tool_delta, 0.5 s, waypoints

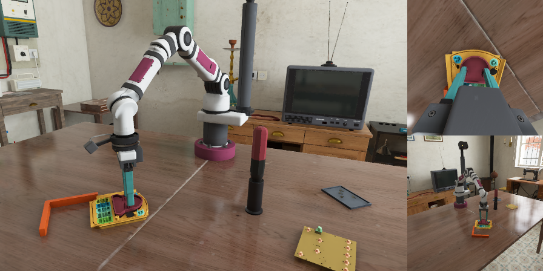R -191 378 647, 0 100 0, 39 0 -92, 42. Camera 416, 1 30 95, 100 -2 0

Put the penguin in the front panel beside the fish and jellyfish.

R498500508500500500496
